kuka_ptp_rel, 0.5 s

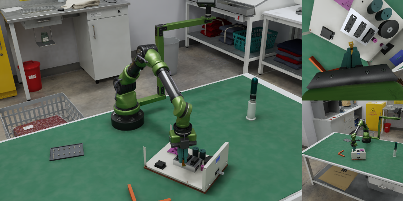R joints -6 41 -8 79 -14 73 -2, 503 12 89, -1 1 -100, 36 93 0, 7. Camera 1417 -569 905, -79 40 -46, 47 88 -4

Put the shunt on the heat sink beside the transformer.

PTP_REL {A1 -0.81, A2 3.29, A3 4.72, A4 -5.79, A5 -4.71, A6 2.88, A7 -15.18}
GRIP(5.8)
